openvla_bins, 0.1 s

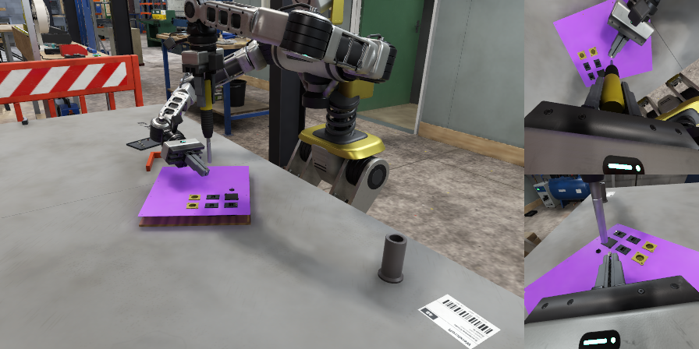R -158 -10 1071, 67 58 -47, -66 17 -73, 2. L -139 -184 988, 0 92 39, 45 -35 82, 30. Base. Camera 485, 0 -92 -39

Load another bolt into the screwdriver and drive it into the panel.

128 128 128 125 127 131 0 128 128 128 128 128 128 47 128 128 128
